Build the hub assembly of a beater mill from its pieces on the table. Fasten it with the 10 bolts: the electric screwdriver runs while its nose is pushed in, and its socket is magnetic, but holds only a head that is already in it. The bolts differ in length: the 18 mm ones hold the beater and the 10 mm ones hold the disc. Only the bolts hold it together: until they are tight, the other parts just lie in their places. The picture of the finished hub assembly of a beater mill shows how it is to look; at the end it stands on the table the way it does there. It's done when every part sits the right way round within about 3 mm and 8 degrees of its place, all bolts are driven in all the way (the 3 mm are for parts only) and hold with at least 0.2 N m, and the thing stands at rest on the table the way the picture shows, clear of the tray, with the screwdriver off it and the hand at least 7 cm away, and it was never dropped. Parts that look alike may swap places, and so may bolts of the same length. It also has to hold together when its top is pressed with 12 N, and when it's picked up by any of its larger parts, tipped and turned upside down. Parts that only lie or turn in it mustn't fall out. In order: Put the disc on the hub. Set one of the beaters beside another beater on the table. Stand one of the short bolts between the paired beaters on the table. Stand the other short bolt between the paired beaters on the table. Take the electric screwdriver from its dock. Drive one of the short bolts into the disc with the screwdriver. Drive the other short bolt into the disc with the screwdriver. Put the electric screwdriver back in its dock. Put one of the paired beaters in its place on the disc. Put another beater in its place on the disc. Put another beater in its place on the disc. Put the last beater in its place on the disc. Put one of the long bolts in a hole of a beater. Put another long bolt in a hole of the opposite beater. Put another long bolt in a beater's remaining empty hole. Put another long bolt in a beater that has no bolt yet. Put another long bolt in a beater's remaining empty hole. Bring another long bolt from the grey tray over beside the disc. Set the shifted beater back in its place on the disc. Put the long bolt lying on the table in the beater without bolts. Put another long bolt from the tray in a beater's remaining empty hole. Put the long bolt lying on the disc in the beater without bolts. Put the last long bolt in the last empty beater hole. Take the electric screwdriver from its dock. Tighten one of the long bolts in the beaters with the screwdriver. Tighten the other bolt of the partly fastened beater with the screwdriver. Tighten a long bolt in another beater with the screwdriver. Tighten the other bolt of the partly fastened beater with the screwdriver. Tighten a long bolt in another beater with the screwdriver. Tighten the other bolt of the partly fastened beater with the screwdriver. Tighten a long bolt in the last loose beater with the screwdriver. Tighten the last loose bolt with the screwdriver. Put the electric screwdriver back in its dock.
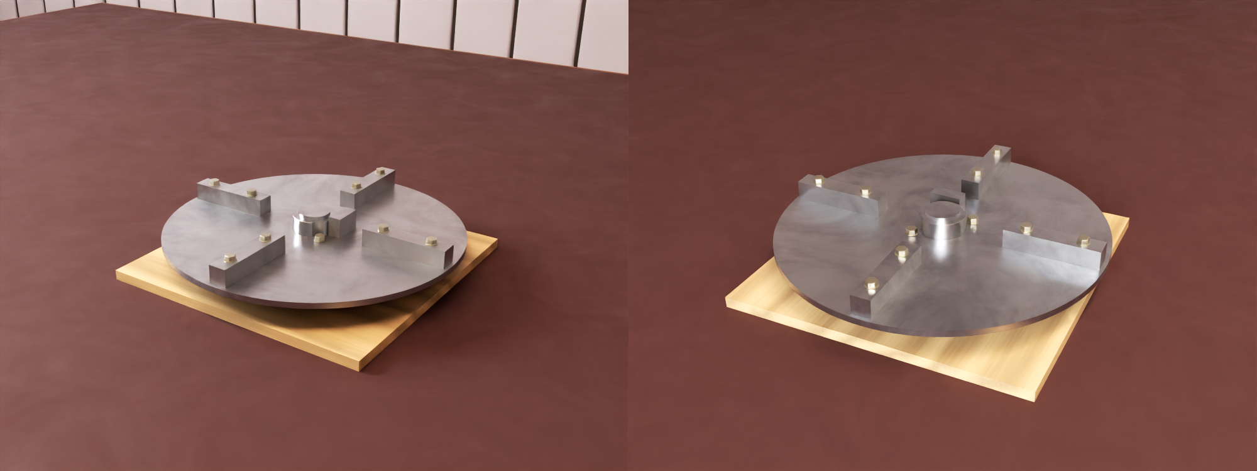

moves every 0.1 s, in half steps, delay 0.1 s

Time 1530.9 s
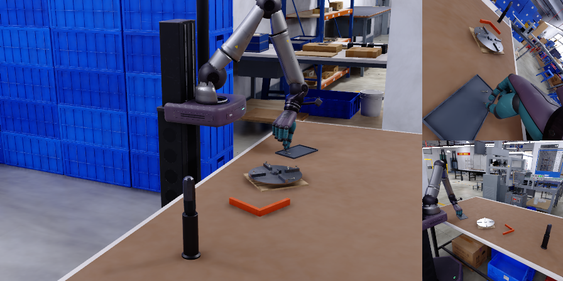C517 R569669771498600496443495418000t515536624i516557625m506544575r490540566l478539560e552537804

R490492514
hold
hold
hold
hold
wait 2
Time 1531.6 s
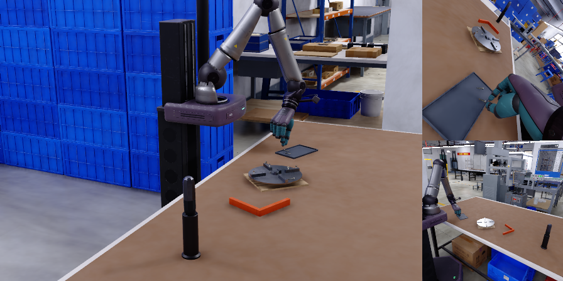C517 R567667774497600496443495418000t515537624i516557625m506544575r490540566l478539560e550535804

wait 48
R497496499
R497494499
R497488499
R497484499
R497480499
R498482501
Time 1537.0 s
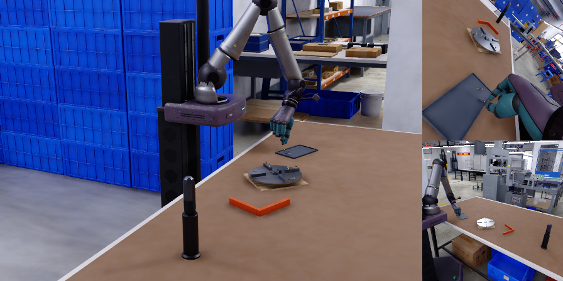C517 R567665774498600496443496418000t515537624i516557625m506544575r490540566l478539560e548534804

R498488501
hold
R499498498
hold
hold
hold
R497498499
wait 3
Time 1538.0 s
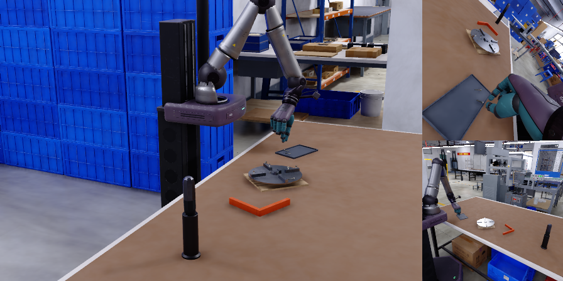C517 R567663774497600496443495418000t515537624i516557625m506544575r490540566l478539560e546533804

Rt500499500i500502500
Rt499491502i499512503
Rt499475503i498529503
Rt500460500i499540499
Rt500461496i500535495
hold
Rt500487497
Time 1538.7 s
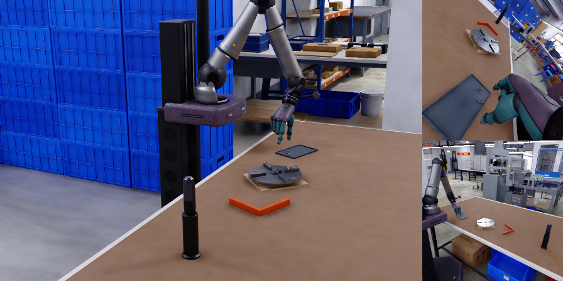C517 R567663774497600496443495418054t515500626i515595627m506544575r490540566l478539560e546532804

hold
hold
hold
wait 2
Rt500504501i500498500
Rt500512501i500489500
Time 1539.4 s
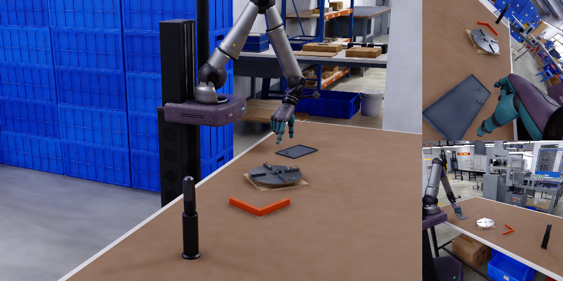C517 R567663774498600496443495418070t515487623i515601625m506544575r490540566l478539560e546532804

Rt500515501
Rt500513498i500494498
Rt500511493i500492488
Rt501512484i501489482
Rt501510485i501490485
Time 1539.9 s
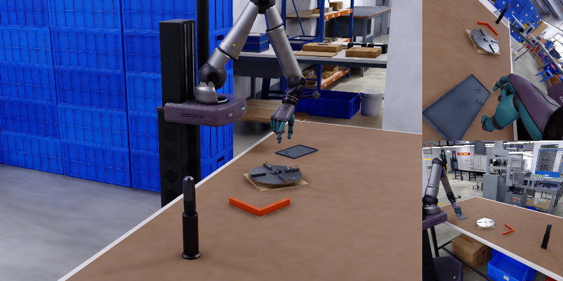C517 R567663774497600496443495418040t515508620i515583619m506544575r490540566l478539560e546532804

Rt501511489i502491492
Rt501511496i501490499
Rt501510499i501488500
Rt501509500i501488500
Ri501489500
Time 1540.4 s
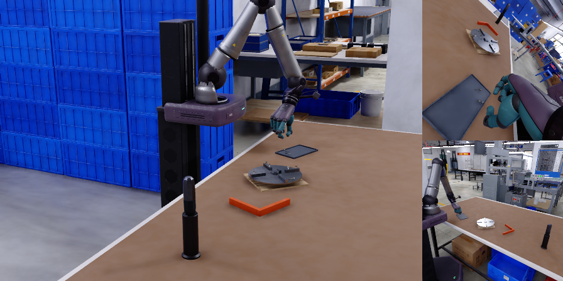C517 R567663774498600496443495418015t517525607i517567608m506544574r490540566l478539560e546532804

Rt500504500i501495500
Rt500506500i501496500
Rt500507500
Rt500500498i501494497m500500499l500500499
Rt501508494i502487493m500500497r500501498l501500498
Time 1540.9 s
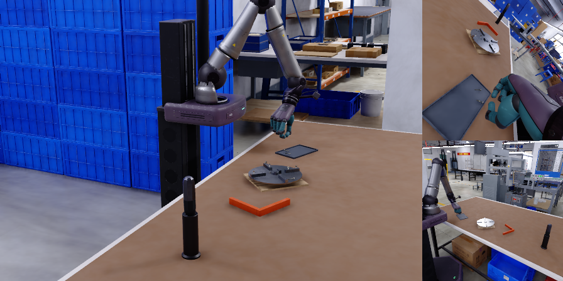C517 R567663774497600496443495418001t517535607i519558608m506544574r490540566l478539560e546532804

Rt502515490i503482488r500500497l501500497
Rt502516491i503486491m500500497
Rt499496503i498508504m500500503r500500502l500500502
Rt499498503m500500502r500500502l500500502
Rm500500502r500500502
